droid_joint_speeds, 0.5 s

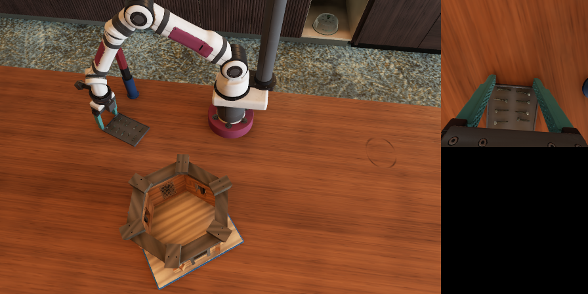R joints 79 47 99 -21 29 -143, 65 -456 16, -7 -18 -98, -93 36 0, 66. Camera 707 46 936, -53 -6 -85, -12 99 0

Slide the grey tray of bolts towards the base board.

[-0.13, -0.15, 0.37, -0.12, -0.22, 0.37, 0.18]
